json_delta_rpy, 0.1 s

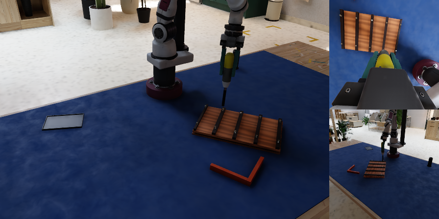R 311 86 200, 13 -16 -98, -77 -64 0, 33. Camera 1036 -634 653, -72 45 -53, 52 85 1

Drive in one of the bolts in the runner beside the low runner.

{"arm": {"position": {"x": 0.2, "y": 0.8, "z": -3.6}, "grip": 0.29}}
